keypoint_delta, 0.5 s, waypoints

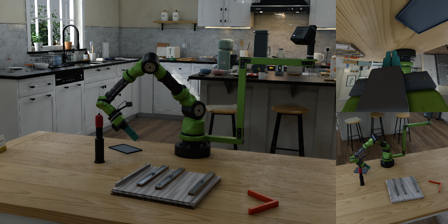R -143 482 1974, 69 71 -15, 5 16 99, 6. Camera 1327, 0 18 98, 100 -2 0

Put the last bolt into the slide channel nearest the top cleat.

R567467377461533513442539495
